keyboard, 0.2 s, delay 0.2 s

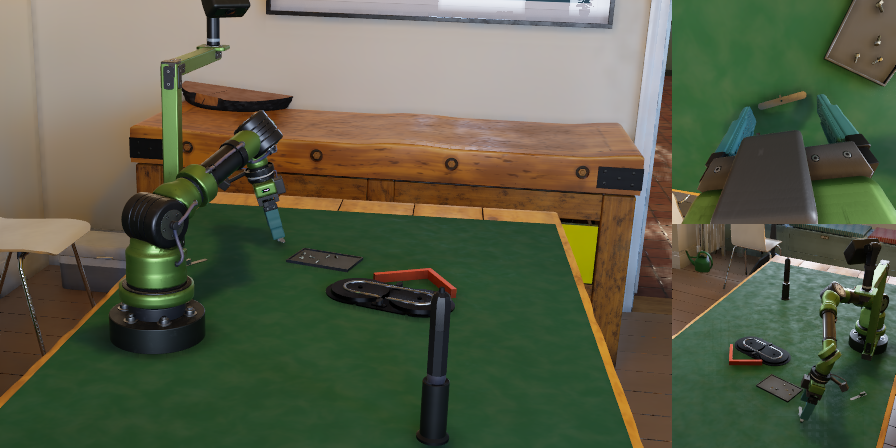R -125 649 2144, 26 96 8, 18 3 -98, 89. Camera 1449, 1 29 96, 100 -3 0

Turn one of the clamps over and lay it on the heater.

> f1 q1
